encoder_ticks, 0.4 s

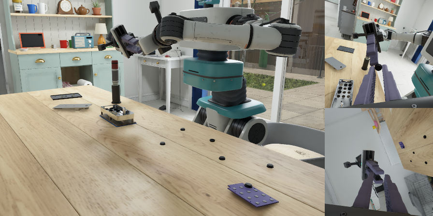R joints 68 41 -68 108 -44 33 -119, 432 79 1049, -1 100 -9, -49 -9 -87, 25. L joints 79 67 -75 97 -20 72 -54, 418 143 1049, -15 -96 -24, -90 3 42, 17. Torso joints 282. Base. Camera 849 1120 1112, -43 -86 -26, -90 45 0
2817,2510,1274,3275,1545,2420,690,25,2943,2812,1198,3155,1816,2863,1437,17,282,0,0,2048

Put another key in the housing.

2755,2499,1313,3291,1569,2385,647,25,2910,2826,1203,3217,1862,2760,1463,11,282,0,0,2048
